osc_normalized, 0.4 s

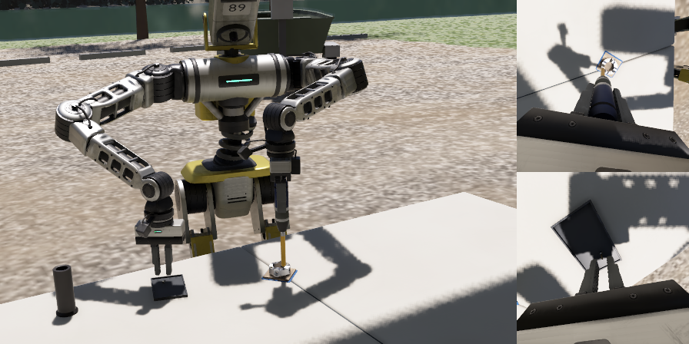R 417 -291 795, 0 0 -100, -36 -93 0, 16. L 497 -14 950, 0 0 -100, -94 34 0, 33. Base. Camera 1839 -477 1435, -92 28 -27, 30 95 -3

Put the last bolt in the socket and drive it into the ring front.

[0.002, 0.003, -0.030, 0.000, 0.002, -0.040, 0.77, 0.003, -0.001, -0.034, 0.000, 0.000, 0.000, 1.00, 0.000, 0.000, 0.000]
